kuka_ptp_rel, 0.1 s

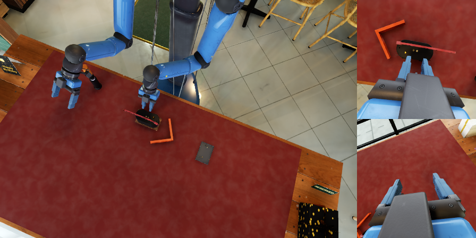R joints 9 12 119 -2 -83 2, 612 -305 293, 72 -15 -67, -20 -98 0, 84. L joints -36 1 115 -14 -98 32, 447 19 152, 38 2 -92, 1 -100 -2, 30. Torso joints 707. Base. Camera 771 249 1154, -31 -5 -95, -37 92 7

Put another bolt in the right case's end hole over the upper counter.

L: PTP_REL {A1 0.54, A2 -0.01, A3 -0.01, A4 0.53, A5 -0.04, A6 0.74}
